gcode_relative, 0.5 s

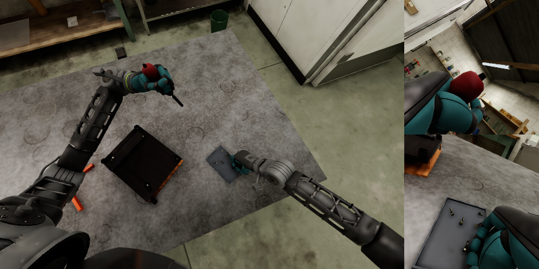R 390 -58 -2, -22 11 -97, 57 82 -4, 0, tips 18 38 106, 19 56 107, 7 44 67, -10 42 60. L 412 206 369, -52 -84 17, -83 46 -31, 0, tips 35 -62 103, 20 -36 70, 6 -35 69, -9 -32 64. Base. Camera 211 22 736, 33 14 -93, 40 -92 0

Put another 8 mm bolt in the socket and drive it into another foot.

T1 G91 G1 X0.7 Y0.2 Z-3.1
T1 M100 (thumb) 0.1 1.3 0.1
T1 M100 (index) 0.0 -1.9 0.0
